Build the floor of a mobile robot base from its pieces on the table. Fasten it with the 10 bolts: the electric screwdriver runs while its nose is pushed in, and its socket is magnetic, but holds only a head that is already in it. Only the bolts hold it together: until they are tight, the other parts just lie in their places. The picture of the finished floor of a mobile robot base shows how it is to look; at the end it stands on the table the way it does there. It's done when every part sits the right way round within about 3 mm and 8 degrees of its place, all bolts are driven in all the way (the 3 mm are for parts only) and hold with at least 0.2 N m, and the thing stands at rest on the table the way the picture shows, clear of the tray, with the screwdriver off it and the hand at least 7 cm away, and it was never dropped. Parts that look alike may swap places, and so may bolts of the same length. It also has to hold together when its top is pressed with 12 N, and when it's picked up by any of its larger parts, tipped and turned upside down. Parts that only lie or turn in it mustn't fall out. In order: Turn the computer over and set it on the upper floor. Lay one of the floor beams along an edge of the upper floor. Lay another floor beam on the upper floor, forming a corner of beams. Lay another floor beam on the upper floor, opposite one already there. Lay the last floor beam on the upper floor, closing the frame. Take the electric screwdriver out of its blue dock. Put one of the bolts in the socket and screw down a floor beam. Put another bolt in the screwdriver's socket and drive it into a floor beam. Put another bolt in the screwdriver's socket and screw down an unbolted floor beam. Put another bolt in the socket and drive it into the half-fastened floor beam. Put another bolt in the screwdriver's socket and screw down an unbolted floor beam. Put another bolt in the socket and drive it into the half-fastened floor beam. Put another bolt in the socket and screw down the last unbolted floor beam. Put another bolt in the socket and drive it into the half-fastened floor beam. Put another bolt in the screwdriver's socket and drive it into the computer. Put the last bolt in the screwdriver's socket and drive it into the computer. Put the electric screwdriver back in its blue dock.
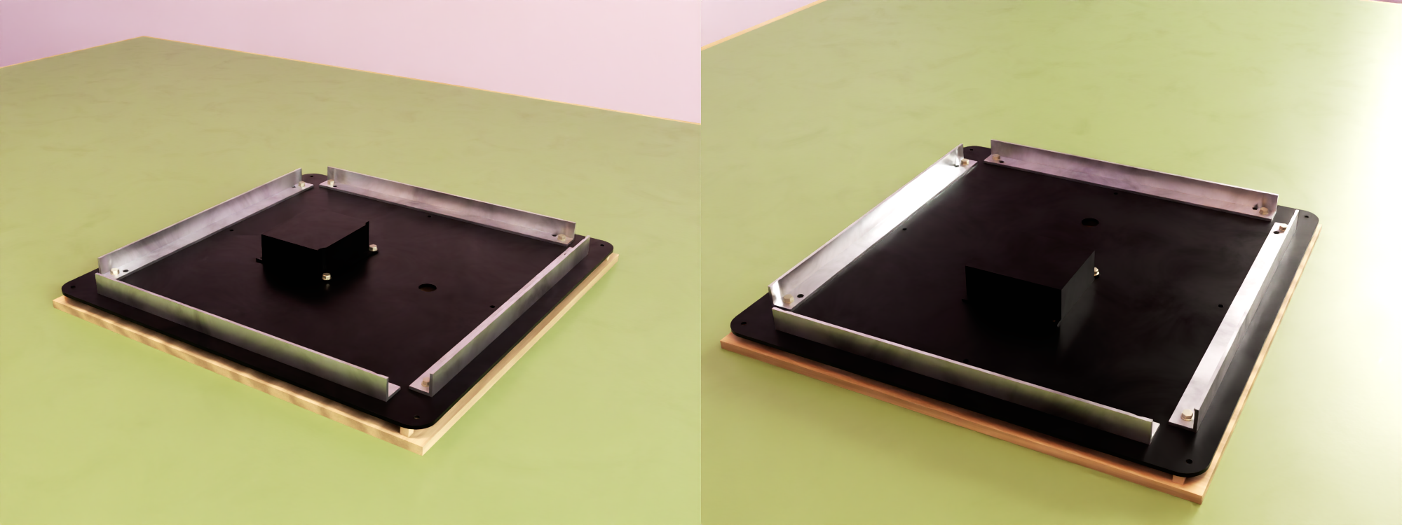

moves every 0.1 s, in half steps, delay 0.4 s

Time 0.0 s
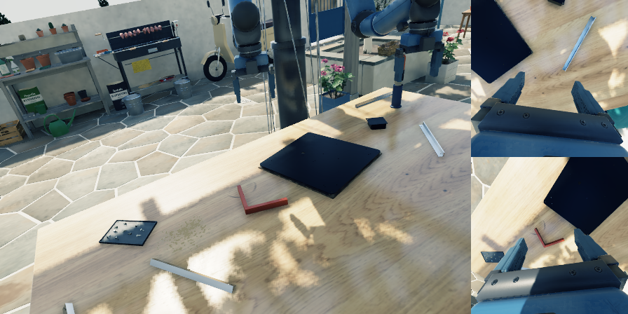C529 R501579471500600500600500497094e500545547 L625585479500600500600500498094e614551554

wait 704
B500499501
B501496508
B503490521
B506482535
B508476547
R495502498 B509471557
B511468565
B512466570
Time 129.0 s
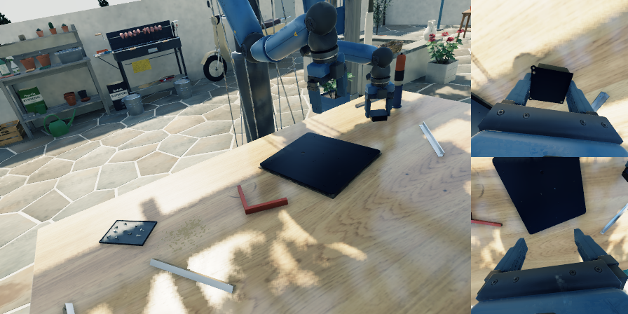C529 R554588460518596520579474556094e505550516 L622635535498600498599502484067e581564603

R515528595544504439500 L422466467464540553500
R512520591541512438500 L422464467457536552500
R508514586540520439500 L423460468453532551500
R506508575536526442500 L423456468449528548500
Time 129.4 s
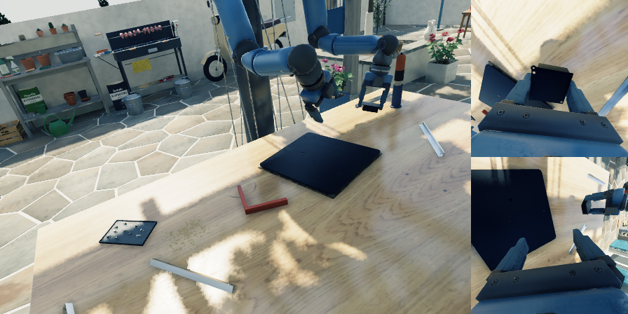C529 R557597478543576549559435548090e499554521 L611625531470595488589523462067e582564603

R505504562533528450496 L425456468445522548500
R502502542525522463500 L426456465440512545500
R501502525515514476500 L429456464437504544500
R502500510506508487500 L435458468440498539500
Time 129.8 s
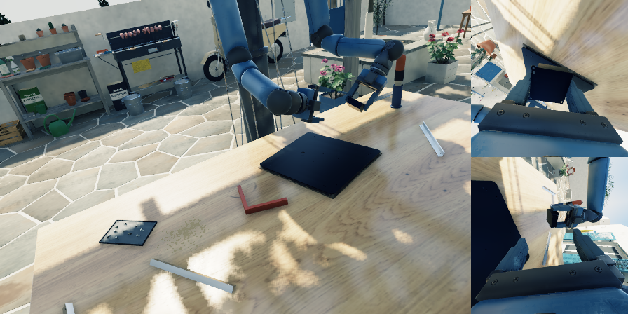C529 R560602499577524558520403515090e489561537 L592616522429565472560534427067e585563600

R501500504503502497500 L442462470445494535500
L456472478458492526500
L474482486474494516500
L487490494488498509500
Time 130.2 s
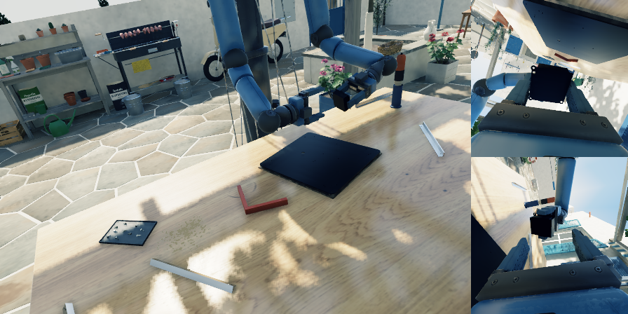C529 R560602506587501550500400500086e487563543 L576607515413523456547513413067e584563600

hold
hold
hold
hold
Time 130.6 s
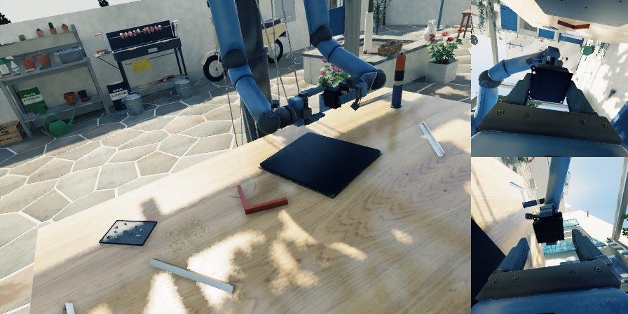C529 R560602506587500550500400500086e487563543 L569602511413501451549500413067e583563599

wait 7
L500498500498500501500
hold
hold
hold
hold
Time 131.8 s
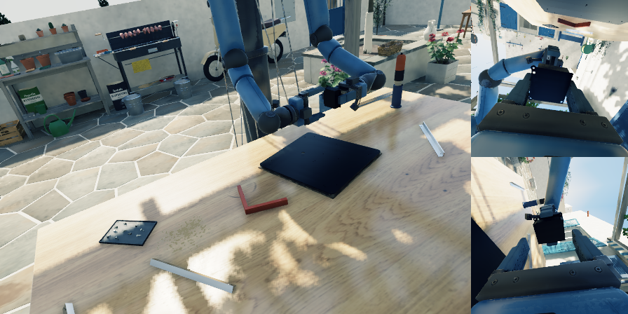C529 R560602506587500550501400500086e487563543 L569602511413500451549500413067e583563599

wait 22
R503500503
R511500507
R521498511
R529496515500502500500
R532498518
R532498518
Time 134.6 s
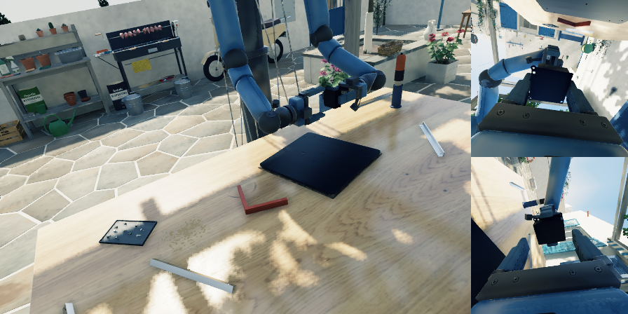C529 R561602507586500550501400500086e487563543 L569602511413500451549500413067e583563599

R529498515
R521500511
R512500509
hold
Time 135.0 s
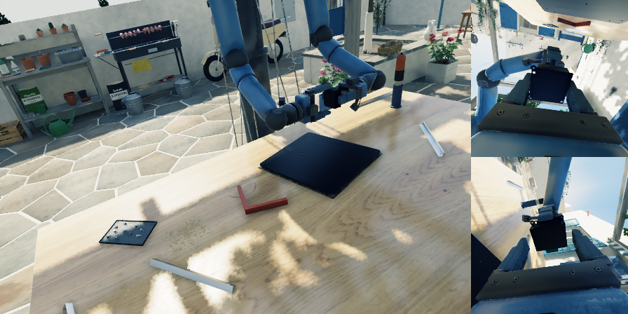C529 R568602510587501550501400500086e488563545 L569602511413500451549500413067e583563599

hold
R500500500499500498460
R500500500499500498460
R500500500500500500460
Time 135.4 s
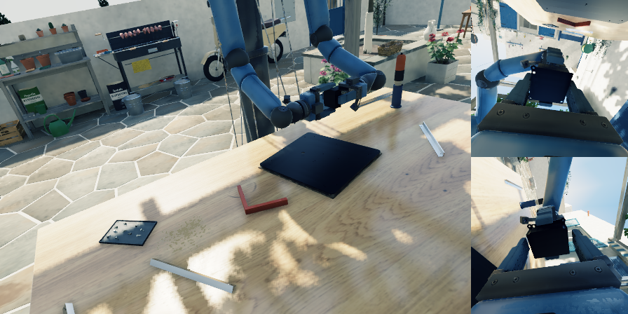C529 R572602512587500550500400500086e488563545 L569602511413500451549500413067e583563599

hold
R500500500500500500460
R500498500500500500460
R500498500500500500490
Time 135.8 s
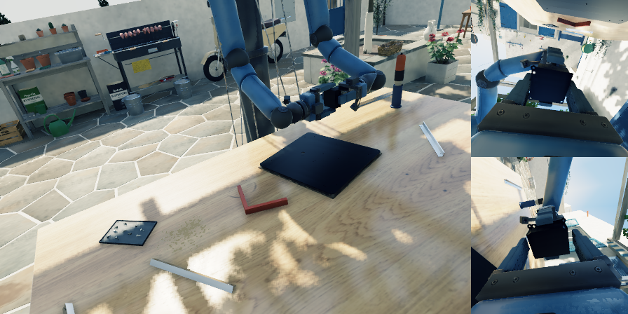C529 R572602512587500549500400500079e488563545 L569602511413500451549500413067e583563599

R500500500500500500490
R500500500500500500490
hold
hold
hold
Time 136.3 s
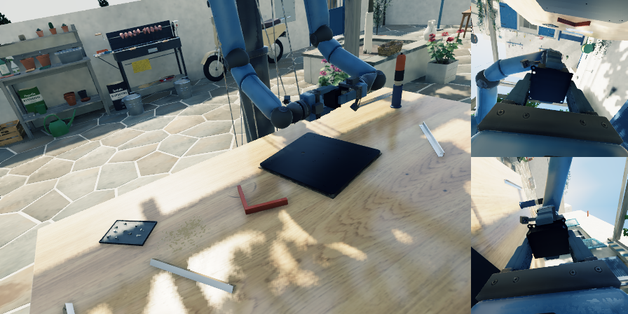C529 R572602512587500550500400500067e488563545 L569602511413500451549500413067e583563599

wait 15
L499500503500500500518
hold
hold
R500498500
L500498500
hold
L503500501
L510500505
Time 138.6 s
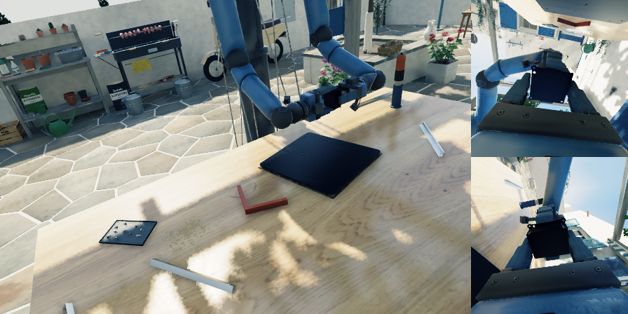C529 R572602512587500550500400500067e488563545 L569602511413500451549500413085e583563599

L521500511
L538498522
L549496529
L542496523
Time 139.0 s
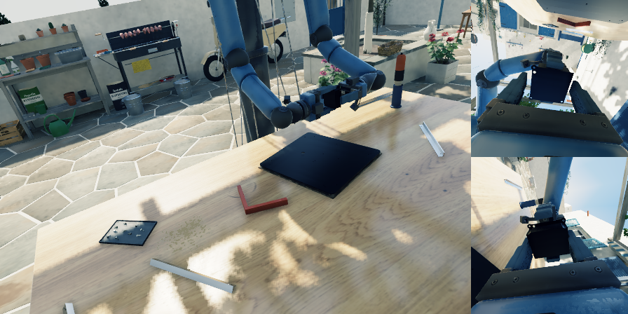C529 R572602512587500549500400500067e488563545 L570602511413500451549500413085e583563599

L527498516
L513500508
hold
hold
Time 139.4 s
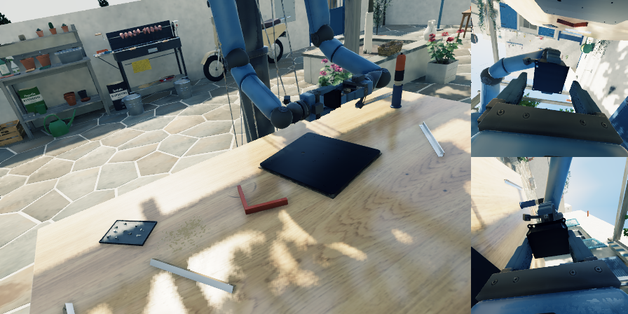C529 R572602512587500550500400500067e488563545 L578602516413500450550500413085e585563600

hold
hold
hold
hold
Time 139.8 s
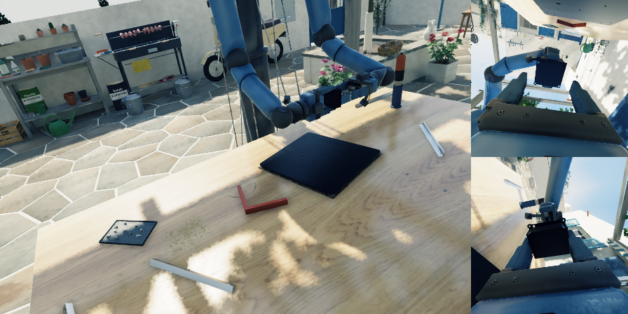C529 R572602512587500550500400500067e488563545 L581602518413500451549500413085e586563599

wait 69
R498500501501500502500
R496504495496496508500
R492512490489492517500
R486522479481484530500
R479532471475478543500
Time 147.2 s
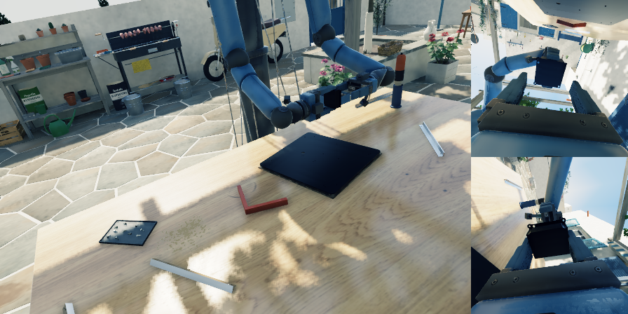C529 R572602512587500550500400500067e488563545 L581602518413500451549500413085e586563599

R474538465468476552500
R471542460464476558500
R468542458460480559500
R467540455455486557500
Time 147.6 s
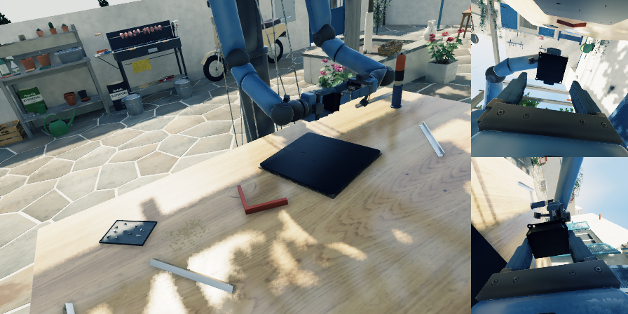C529 R569606509580521556518402512067e490562541 L581602518413500451549500413085e586563599

R467538450452490556500
R468536448451494552500
R468534446448498551500
R468534448447500547500
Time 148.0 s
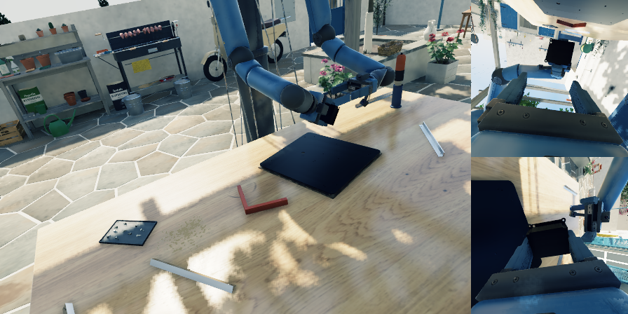C529 R562616500551567554552426543067e494561537 L581602518413500451549500413085e586563599

R473538454452500539500
R481540466463500528500
R489534483479500514500
R496524495493500505500
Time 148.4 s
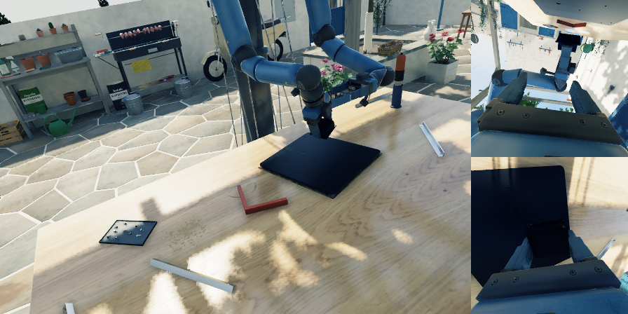C529 R555624487517596522571473565067e497561538 L581602518413500451549500413085e586563599

hold
hold
hold
hold
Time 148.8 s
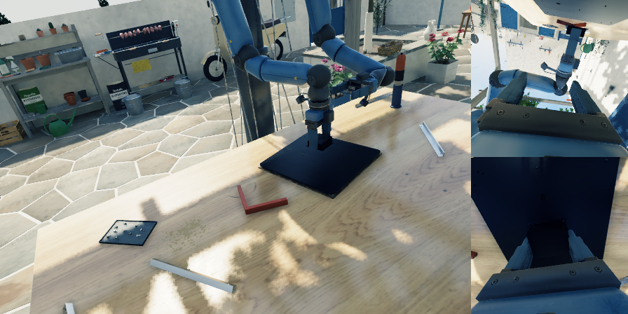C529 R551632481499600500573500568067e499561540 L581602518413500451549500413085e586563599

hold
hold
hold
hold
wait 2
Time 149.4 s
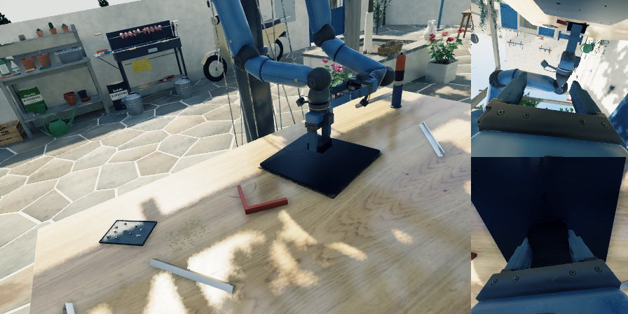C529 R551633481499600500573500568067e499561540 L581602518413500451549500413085e586563599

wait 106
R503504497
R506512494
R514524486497502499500
R521534482
R519534482
R512528487
R506520494
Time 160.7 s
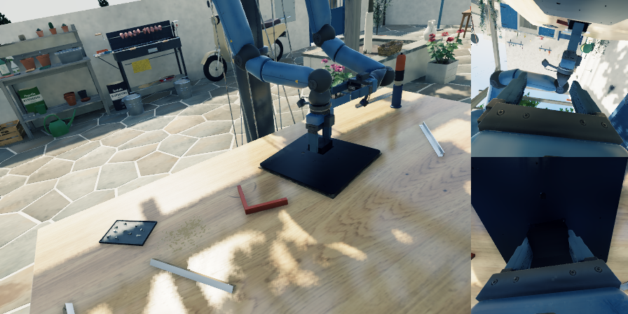C529 R552635480499600500574500568067e501560537 L581602518413500451549500413085e586563599

R501512497
R500506500
R500506500
R500506500
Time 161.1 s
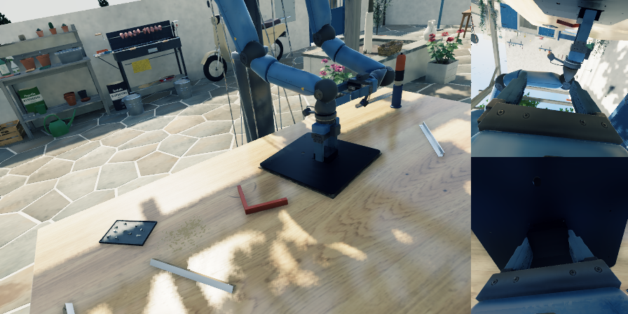C529 R556643477500600499574501567067e505557532 L581602518413500451549500413085e586563599

hold
hold
hold
hold
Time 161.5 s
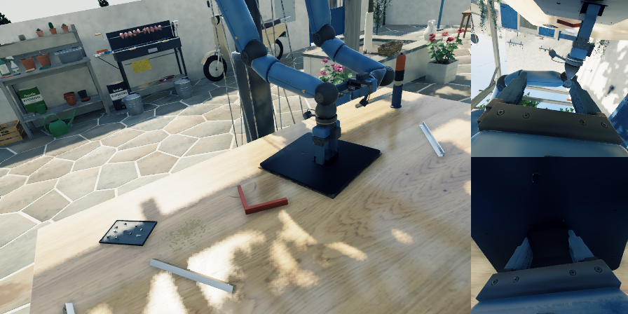C529 R556644477499600500574501567067e506557532 L581602518413500451549500413085e586563599

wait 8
R500504500498500501514
R500504500498500501511
hold
hold
hold
R501500502
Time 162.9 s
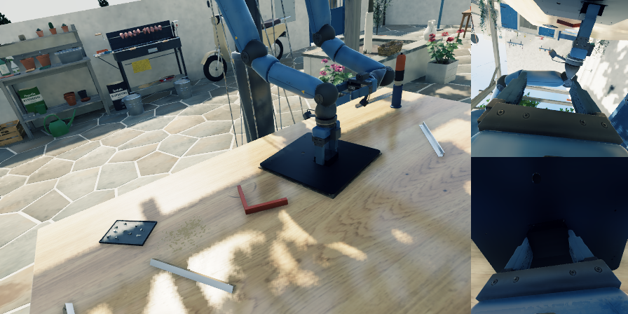C529 R556644477500600500574500567067e506557532 L581602518413500451549500413085e586563599

hold
L498498501
hold
hold
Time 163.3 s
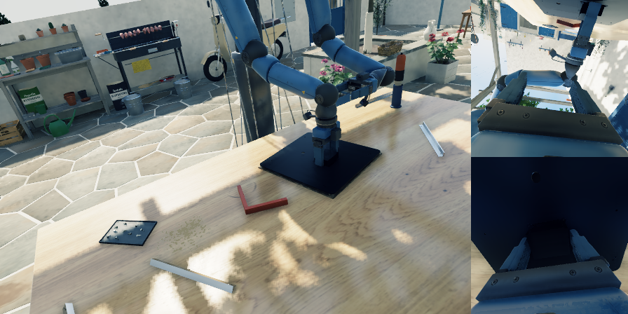C529 R556645476500600500574501567078e506557532 L581602518413500451549500413085e586563599

hold
hold
hold
hold
